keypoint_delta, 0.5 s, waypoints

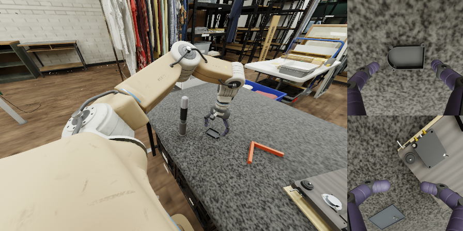R 520 344 -128, -2 100 2, 49 -1 87, 44, tips 0 -31 130, 0 30 131. L 223 450 446, 1 100 -1, -74 1 67, 86, tips 0 51 146, 0 -51 147. Base. Head 60 38. Camera 1255, 0 62 78, 100 0 0

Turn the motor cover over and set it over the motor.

R500500500498500496502500504i500501500 L501524500496499504502499496t500500500i500500500 B500500500
